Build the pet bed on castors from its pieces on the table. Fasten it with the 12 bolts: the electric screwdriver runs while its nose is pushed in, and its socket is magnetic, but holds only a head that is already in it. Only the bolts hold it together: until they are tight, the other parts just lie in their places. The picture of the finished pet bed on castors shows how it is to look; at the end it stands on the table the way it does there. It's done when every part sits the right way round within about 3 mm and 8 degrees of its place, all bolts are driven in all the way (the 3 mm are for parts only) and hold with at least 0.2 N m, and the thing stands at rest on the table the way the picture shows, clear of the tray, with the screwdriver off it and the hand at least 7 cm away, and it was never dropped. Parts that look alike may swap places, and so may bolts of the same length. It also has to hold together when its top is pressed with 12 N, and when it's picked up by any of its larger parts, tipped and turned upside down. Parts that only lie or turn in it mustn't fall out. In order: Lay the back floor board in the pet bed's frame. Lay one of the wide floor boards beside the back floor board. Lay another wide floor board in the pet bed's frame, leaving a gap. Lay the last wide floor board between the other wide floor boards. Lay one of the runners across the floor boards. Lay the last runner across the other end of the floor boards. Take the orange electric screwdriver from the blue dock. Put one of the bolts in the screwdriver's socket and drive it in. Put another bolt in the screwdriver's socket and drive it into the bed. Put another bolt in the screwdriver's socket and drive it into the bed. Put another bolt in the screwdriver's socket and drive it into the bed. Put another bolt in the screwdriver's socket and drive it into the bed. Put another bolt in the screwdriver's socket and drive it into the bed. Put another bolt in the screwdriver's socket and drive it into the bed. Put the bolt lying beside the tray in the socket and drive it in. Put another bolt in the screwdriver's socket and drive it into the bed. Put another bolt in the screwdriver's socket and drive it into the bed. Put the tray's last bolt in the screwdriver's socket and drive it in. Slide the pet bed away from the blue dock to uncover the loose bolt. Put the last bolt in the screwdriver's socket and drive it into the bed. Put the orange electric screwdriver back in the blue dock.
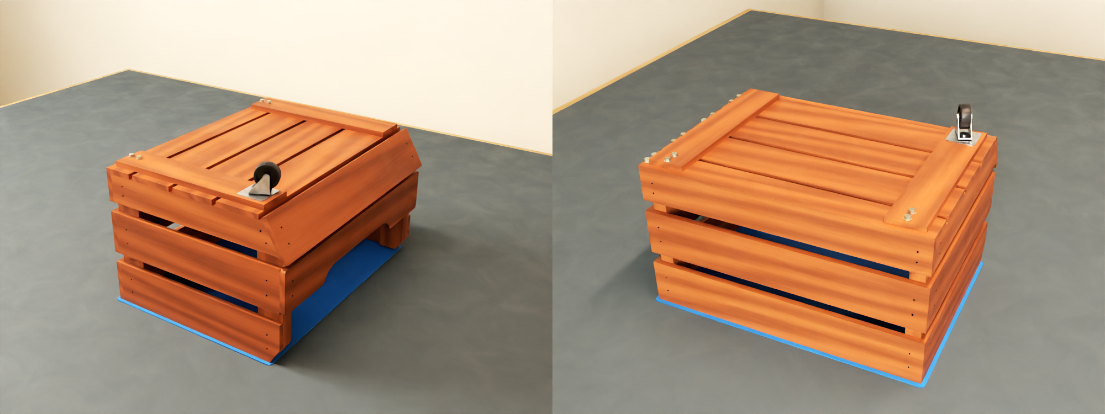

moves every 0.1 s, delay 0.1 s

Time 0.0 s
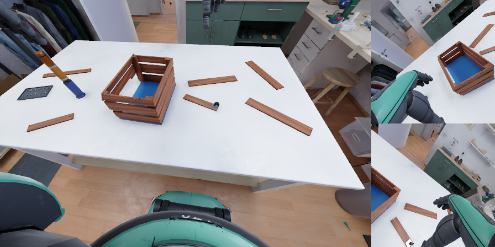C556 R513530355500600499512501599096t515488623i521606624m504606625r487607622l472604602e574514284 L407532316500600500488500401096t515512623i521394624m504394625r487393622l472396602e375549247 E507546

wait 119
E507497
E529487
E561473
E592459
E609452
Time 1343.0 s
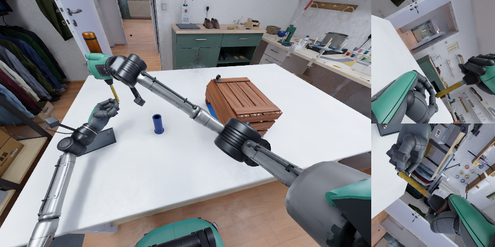C547 R431552363477513596404515475000t534564602i520539566m505537566r491534562l478532559e537570295 L435583348585477547548496412000t517458605i519449607m506455563r490457556l478458551e424602222 E486537

Lt503484489
Li503516488
Lt503484489
hold
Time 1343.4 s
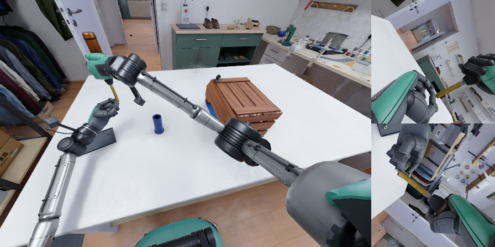C547 R431552363476513596404515475000t534564602i520539566m505537566r491534562l478532559e537569295 L435583348585477547548496412000t517458606i520449608m506455563r490457556l478458551e425602222 E486537

hold
hold
hold
L501499501
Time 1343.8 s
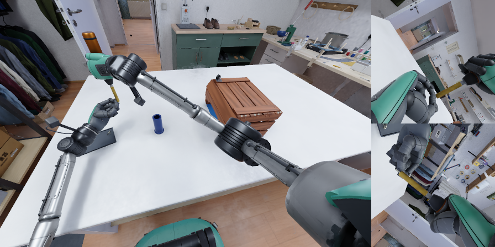C547 R431552363476513596404515475000t534564602i520539566m505537566r491534562l478532559e537569295 L435583348585477547548496412000t517458606i520449608m506455563r490457556l478458551e425602222 E486537

Rl500509488 L501501501
L501504501501500499500t503486490i503515489m500501501l500501501
L501504501t501494495i501506495m500501505r500501502l501502502
L501504501500500499500t500503499i499496499m500503508r500501505l500501505
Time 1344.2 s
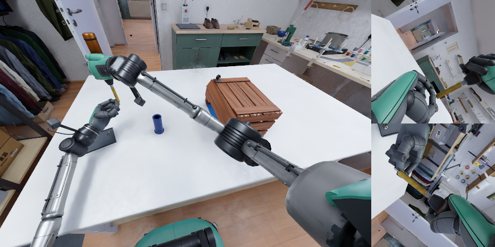C547 R431552363477513596404515475000t534564602i520539566m505537566r491534562l478532559e537570294 L435584348585475547548496412000t517458605i519449607m507456564r490457557l478459552e426603223 E486537

Ri500508491 L501503501t501507501i499492500m500503507r500502506l500502505
L501503500m500500507l500501504
L500503499499500502500t500506502l500500502
R500497499500500501500 L500504499499500503500r500500502l501500502
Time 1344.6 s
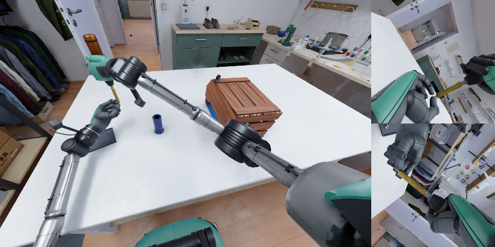C547 R431553363477512597404515475000t534564602i520539566m505538566r491534562l478532559e537570294 L435586348585476547548496412000t518464606i518441608m507457573r490459562l478460557e427603223 E486537

L500505500500500503500t500501500r500500502
L500506500501500503500r500500502
L500506500501500504500r500500502l500500501
L500504500l500500501
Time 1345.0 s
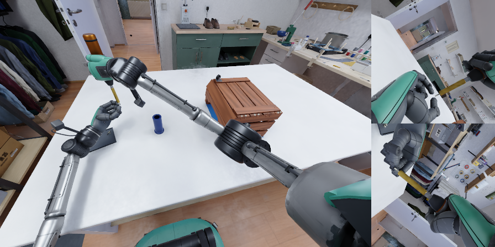C547 R431552363477512597404514475000t534564602i520539566m505538566r491534562l478532559e537571294 L435588349586480547548499412001t518465606i518441608m507456574r490459565l479461558e427603223 E486537

Lr500501501
L500500499
Ri501508491
hold
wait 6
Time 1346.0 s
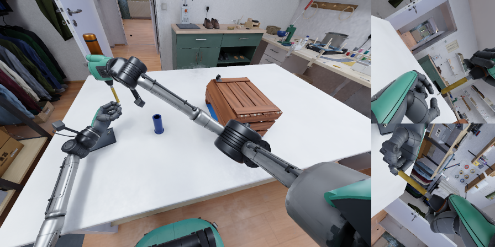C547 R431552363477511597404514475000t534564602i520539566m506538566r491534562l478532559e537571294 L435589349586480547548499412001t518465606i518441608m507456574r490460566l479461559e427603223 E486537

hold
hold
hold
hold
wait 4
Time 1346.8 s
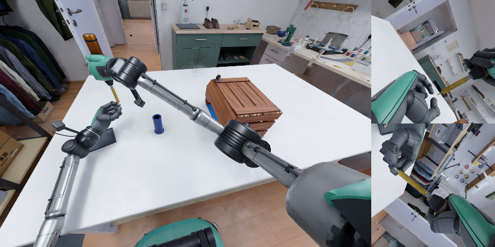C547 R431552363477511597404514475000t534564602i520539566m506538566r491534562l478532559e537571294 L435589349586480547548499412001t518465606i518441608m507456574r490460566l479461559e427603223 E486537

hold
Rr498510493
Ri500508491
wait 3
Rl499509488
hold
hold
Rr499510492
hold
hold
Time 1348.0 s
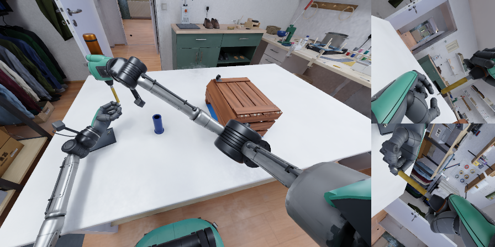C547 R431552363477511597404514475000t534564602i520539566m505538566r490534562l478532559e537571294 L435589349586480547548499412001t518465606i518441608m507456574r490460566l479461559e427603223 E486537

hold
hold
Ri501508491
hold
Rr499510493l500509488
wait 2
